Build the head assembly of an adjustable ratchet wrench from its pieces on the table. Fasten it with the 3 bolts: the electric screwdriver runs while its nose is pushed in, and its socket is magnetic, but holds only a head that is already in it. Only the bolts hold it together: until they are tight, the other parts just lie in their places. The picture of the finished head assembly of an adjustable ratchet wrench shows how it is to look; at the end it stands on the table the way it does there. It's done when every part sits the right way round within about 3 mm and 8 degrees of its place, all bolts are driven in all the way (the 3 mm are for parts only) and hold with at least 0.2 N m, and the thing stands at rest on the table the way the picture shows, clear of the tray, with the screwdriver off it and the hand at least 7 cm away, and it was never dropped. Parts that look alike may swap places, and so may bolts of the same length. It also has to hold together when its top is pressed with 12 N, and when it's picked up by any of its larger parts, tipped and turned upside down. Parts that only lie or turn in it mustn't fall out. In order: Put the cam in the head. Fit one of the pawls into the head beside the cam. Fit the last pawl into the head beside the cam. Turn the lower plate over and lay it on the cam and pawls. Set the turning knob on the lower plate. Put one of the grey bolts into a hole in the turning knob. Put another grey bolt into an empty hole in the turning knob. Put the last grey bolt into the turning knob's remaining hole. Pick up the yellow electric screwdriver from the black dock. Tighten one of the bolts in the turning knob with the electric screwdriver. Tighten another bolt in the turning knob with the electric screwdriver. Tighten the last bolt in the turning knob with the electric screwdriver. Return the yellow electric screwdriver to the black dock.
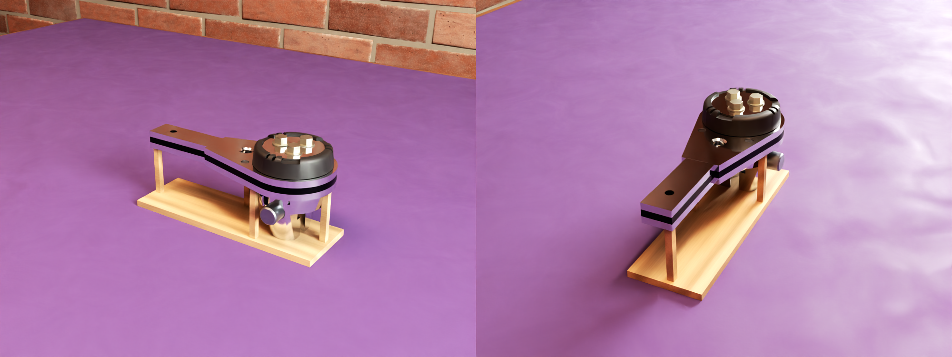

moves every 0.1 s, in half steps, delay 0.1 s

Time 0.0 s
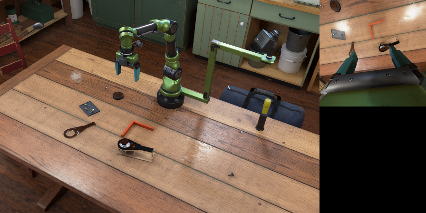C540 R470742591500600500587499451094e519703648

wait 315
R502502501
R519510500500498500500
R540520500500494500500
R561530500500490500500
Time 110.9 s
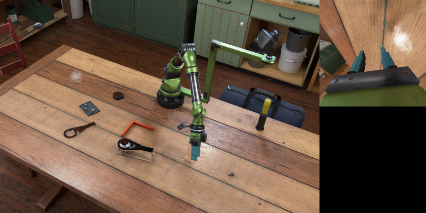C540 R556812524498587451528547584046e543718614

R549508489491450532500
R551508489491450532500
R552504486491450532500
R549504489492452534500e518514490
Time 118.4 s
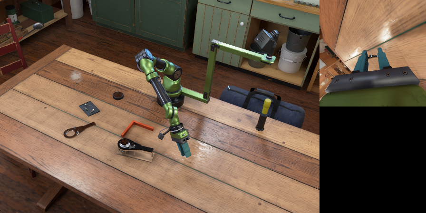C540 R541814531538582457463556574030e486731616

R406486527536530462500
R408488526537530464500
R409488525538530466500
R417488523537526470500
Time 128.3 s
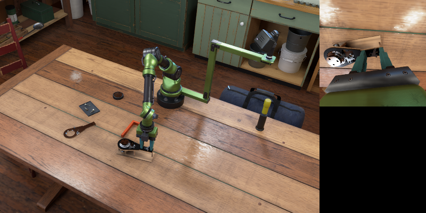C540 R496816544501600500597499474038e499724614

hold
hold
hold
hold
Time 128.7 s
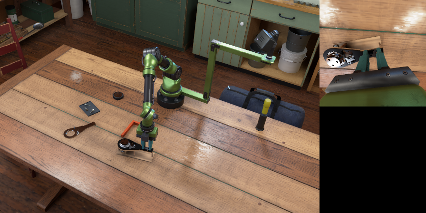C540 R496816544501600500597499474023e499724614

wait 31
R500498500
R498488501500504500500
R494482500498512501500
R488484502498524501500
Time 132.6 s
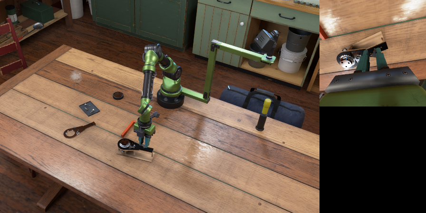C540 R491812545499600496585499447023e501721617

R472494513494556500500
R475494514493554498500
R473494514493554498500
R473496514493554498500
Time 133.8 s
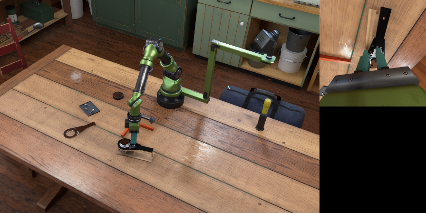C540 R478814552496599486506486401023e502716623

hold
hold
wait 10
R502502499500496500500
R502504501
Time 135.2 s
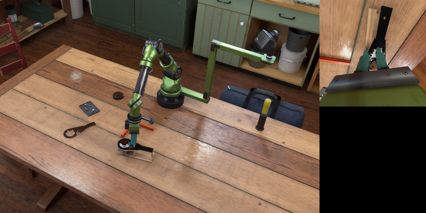C540 R478815552496599486506486401023e501717622

R501506502
R500504500
R500504500
hold
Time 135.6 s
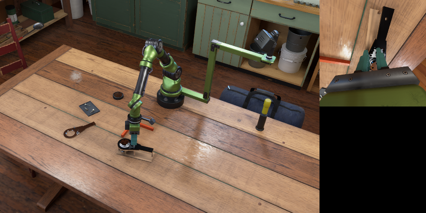C540 R478816552496599486508486401023e501717622

R500502500
hold
R501500502
R501500502504498499500
R501502502510498497500
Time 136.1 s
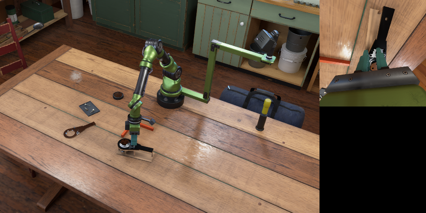C540 R478816552496599486508486401023e501717622

R500502500515500495500
R502502499519500494500
R502502499515504495500
R499502498508514498500
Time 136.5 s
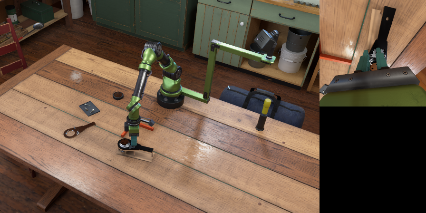C540 R478817552500600497508497400023e500721617

R499500498502518499500
R500500500500512500500
hold
hold
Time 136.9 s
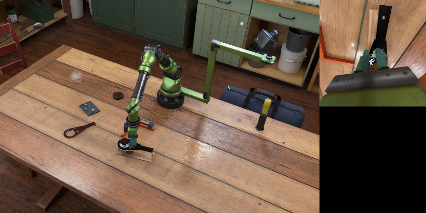C540 R478817552500600499498499400023e500721616

hold
R500500500500500500515
R500500500500500500505
hold
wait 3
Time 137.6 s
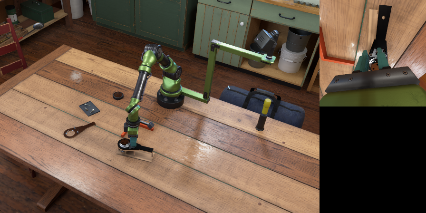C540 R478817552500600499498499400028e500721616

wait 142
R498490501
R496470501
R490456503500498500500
R481454506500496500500
R470464511500492500500
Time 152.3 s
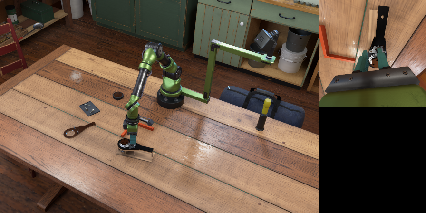C540 R477811552500600499499499400028e501719618

R458476519500490500500
R446488529502486499500
R431494540502482499500
R419498550500478500516
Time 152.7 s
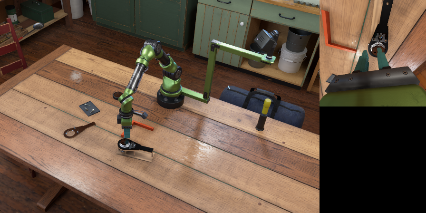C540 R467805557500600500508500400028e497718623

R413498556500476500500
R411500558500476500500
R412502560500478500500e459510529
R414502560500478500500
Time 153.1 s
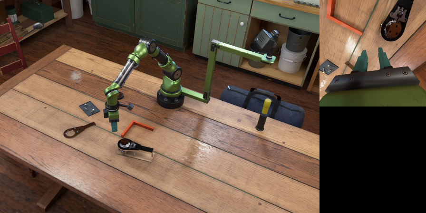C540 R448805570501600499526499403044e490720629

R415504557500476500500
R414510555501476502500
R416514555501476502500
R420518554500478500500
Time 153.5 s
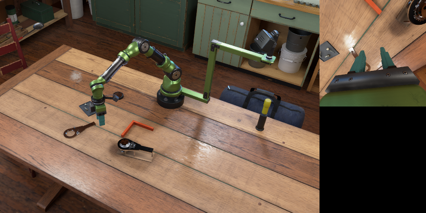C540 R429807582500600499542499409044e481724633

R427522549500482500500
R440530543500484500500
R456538534501486502500
R469546528501490502500
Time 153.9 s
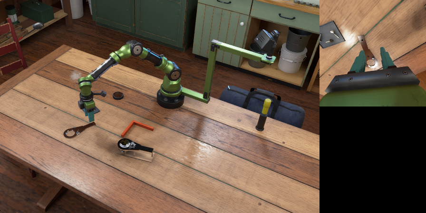C540 R416811591501600499553499415044e475729636

R478554523
R486556517500496500500
R494548508
R499532502
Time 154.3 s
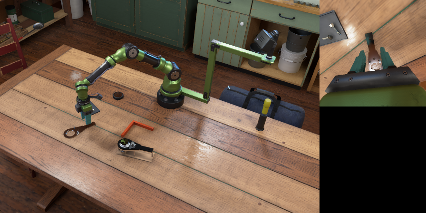C540 R411824597501600500558499418044e469735637

hold
R500504500
R500500500
hold
hold
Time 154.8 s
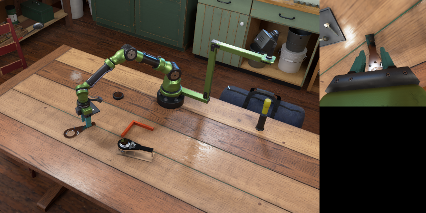C540 R411827597500600500558500418044e469736637

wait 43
R500504500
R500516500
R501526502
R501528502
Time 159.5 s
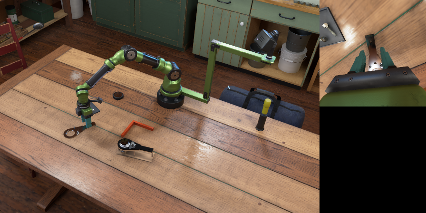C540 R411829597500600500558499418044e468736636

R500524500
R500518500e491510505
R500512500
hold
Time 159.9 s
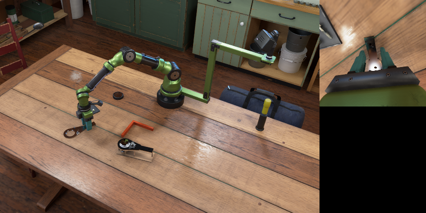C540 R411833597500600500558499418043e467739636

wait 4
R500504500
R498500501
R498498501500500500460
R498498501500500500460
R500498500500500500460
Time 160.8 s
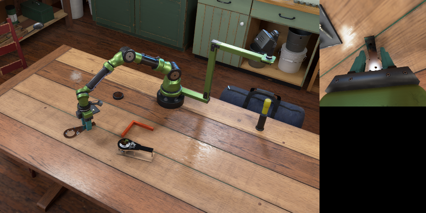C540 R411833597500600500558500418044e467739637

hold
R500500500500500500460
hold
hold
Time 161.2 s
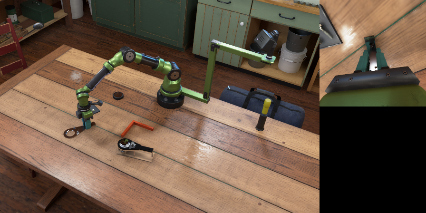C540 R411833597500600500558500418023e467739637

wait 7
R500496500
R500482500500498500500
R502468499498494501500
R513468509498482501500
R529476518499470502500
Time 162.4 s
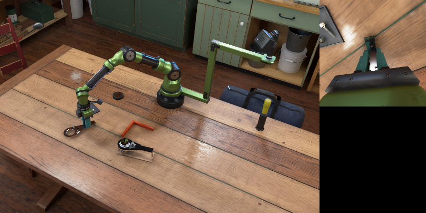C540 R411829597501600500561499420023e468736638

R536484522501462502500
R539488524500458500500
R541494525500456500500
R541496525500456500500
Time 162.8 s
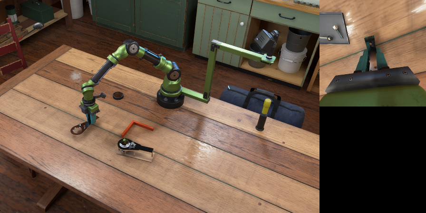C540 R419826602500600500581500441023e473728644

R542494523500456500500
R542492523500458500500
R542494523500458500500
R541496525500458500500
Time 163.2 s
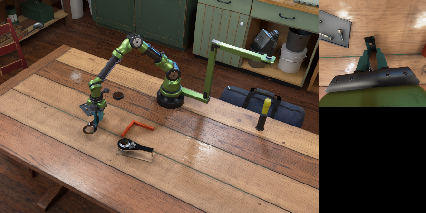C540 R427825607500600500594500467023e476723648

R537498526500460500500e525476513
R534500523498464501500e526478504
R529504518498470501500
R523510514500476500500
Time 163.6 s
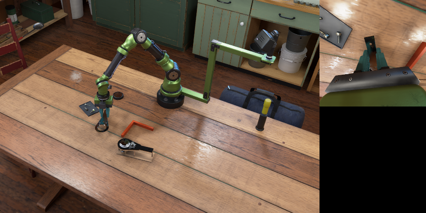C540 R437825613500600500600500499023e483717651

R515518508500486500500
R507520502499494498500
R502514499
R500504500498500501500
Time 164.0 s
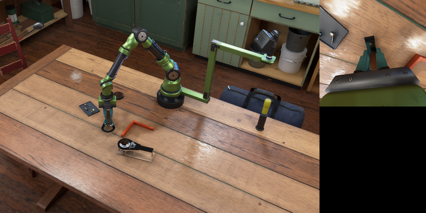C540 R439829614500600501600500509023e481718651

hold
hold
hold
R502506499
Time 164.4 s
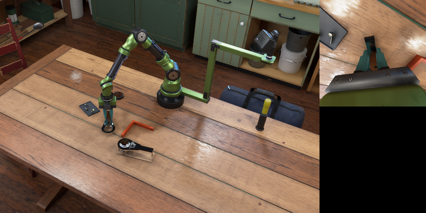C540 R439829614500600500600500509023e482718651

R502512499
R500514500
R498514501500500500521
R499510498
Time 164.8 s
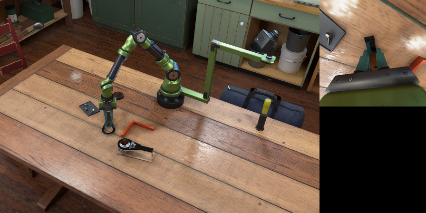C540 R439833614500600500600500509023e480720650

hold
R499500498
hold
hold
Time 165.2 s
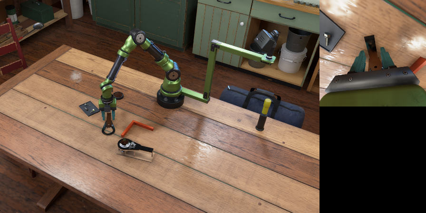C540 R439833614500600500600500509044e480720650

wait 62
R500488500
R499474502
R498464515e525480505
R499462530e533476505
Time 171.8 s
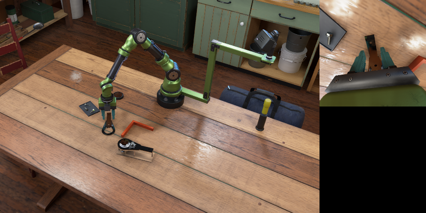C540 R439829615500600500600500509044e483717651

R500468540e531478507
R496476543499500498500e525482507
R495488539
R497502532
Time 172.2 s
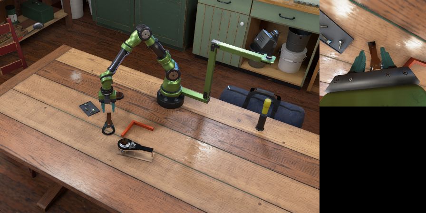C540 R438823623500600500600500509044e488713653

R500514519e499502496
R500522506
R500520500
hold
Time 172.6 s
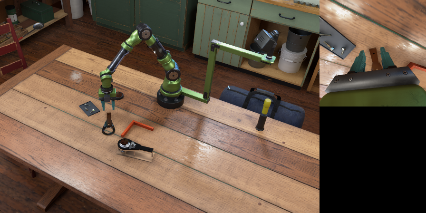C540 R438826626500600500600500509044e487714652

hold
hold
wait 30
R501508502
R501520502
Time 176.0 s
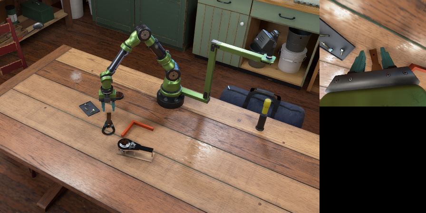C540 R438827626500600500600500509044e486715652

R501530502
R500530500
R499524498
R500516500
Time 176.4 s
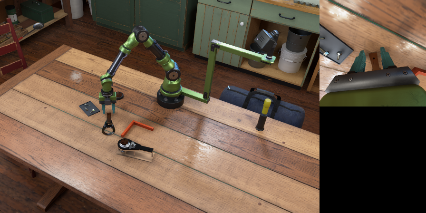C540 R438832627500600500600500509044e483717651

hold
R500508500
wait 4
R500504500
R500500500500500500497
hold
hold
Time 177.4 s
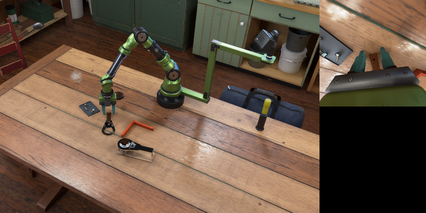C540 R438833627500600500600500508044e483717651

hold
hold
R500500500500500500497
hold
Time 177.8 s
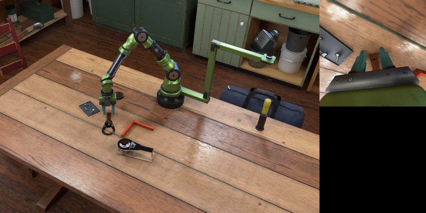C540 R438833627500600500600500509038e483717651

R500500500500500500497
hold
R500500500500500500497
hold
